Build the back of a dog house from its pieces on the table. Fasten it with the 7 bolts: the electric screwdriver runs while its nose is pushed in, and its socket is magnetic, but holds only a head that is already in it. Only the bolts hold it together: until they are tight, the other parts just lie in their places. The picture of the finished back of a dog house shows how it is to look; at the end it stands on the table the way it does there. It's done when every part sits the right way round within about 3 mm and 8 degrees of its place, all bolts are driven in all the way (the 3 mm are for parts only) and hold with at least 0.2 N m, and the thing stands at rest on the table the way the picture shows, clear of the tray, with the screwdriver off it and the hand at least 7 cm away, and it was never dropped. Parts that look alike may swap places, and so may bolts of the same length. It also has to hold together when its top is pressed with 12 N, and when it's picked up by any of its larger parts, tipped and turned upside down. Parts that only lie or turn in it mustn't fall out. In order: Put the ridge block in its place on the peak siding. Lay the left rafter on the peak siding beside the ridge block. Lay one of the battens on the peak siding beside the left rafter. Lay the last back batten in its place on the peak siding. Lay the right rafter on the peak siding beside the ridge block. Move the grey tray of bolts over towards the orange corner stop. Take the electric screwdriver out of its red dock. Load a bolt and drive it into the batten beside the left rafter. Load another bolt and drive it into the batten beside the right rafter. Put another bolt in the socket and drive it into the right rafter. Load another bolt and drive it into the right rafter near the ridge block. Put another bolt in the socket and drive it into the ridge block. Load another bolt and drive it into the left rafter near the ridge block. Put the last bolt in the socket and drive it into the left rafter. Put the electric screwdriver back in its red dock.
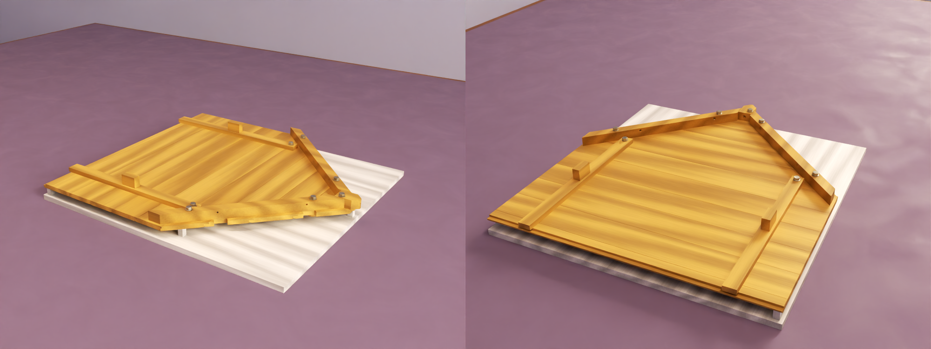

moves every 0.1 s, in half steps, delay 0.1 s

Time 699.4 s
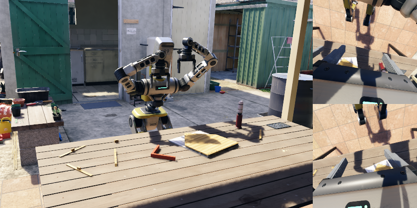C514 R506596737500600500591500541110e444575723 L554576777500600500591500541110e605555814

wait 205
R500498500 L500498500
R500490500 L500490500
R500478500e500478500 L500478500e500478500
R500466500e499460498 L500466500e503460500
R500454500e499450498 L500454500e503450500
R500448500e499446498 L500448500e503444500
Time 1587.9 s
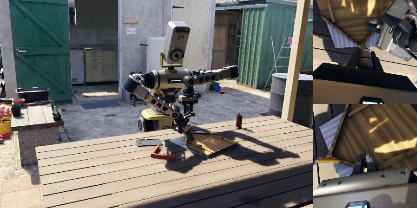C514 R555658659553582523539500408011e465574642 L548628676500600500408500460032e616562699

L501484502
R499500498 L500470500
R497494500 L500456500
R494480499500504503500 L499454498
R488468496499508506500 L499456498
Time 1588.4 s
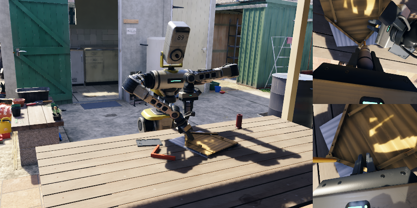C514 R555658659553582523539500408011e465574642 L548622677500600500408500460032e616560700

R470460496496516512500e478458511 L501466502
R452458495496528518500e462462515 L501478502
R434462486495536523500e447472518 L501490502
R417468480494540529500e439486518 L498496501
R405476479498542531500
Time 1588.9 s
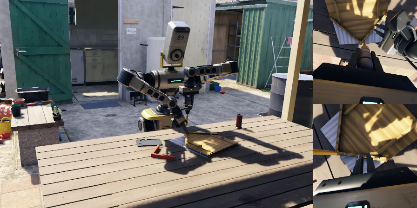C514 R542646656542590507516501401011e453564646 L548614677500600500408500460032e616556701

R396484481499542530505e434496527
R394490485502540530500
R395496486504540529497e438518530
R397504490508540529500
R398514491510540527500e446532528
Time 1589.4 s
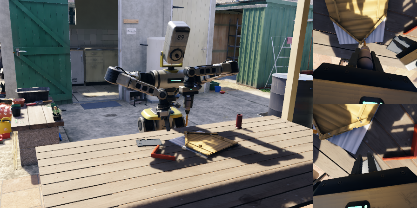C514 R516643652519598496480500402013e438565653 L548614677500600500408500460032e616556701

R398522494511540529500
R397530500514540530500e456536528
R406534503517542527500
R416538503519542526500
R432536501515536521500e485524510
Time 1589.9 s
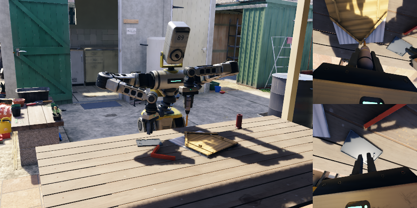C514 R489649651494600505444501417013e424574661 L548614677500600500408500460032e616556702

R451532500513526515500
R473524500509514509500
R490516500503506505500
hold
hold
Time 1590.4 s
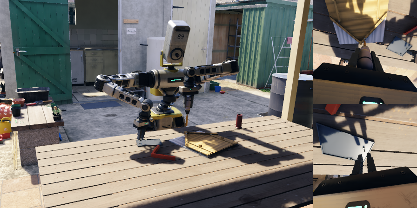C514 R478656651484597518428500431013e423577662 L548614677500600500408500460032e616555701

hold
hold
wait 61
R500504500
R500508500
R500514500500500500503
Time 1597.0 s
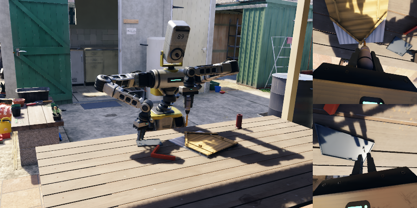C514 R478657651483597518428500431013e423578662 L548614677500600500408500460032e616555701

R500520503
R498520501500500500495
R500516500
R500512500
R499510498
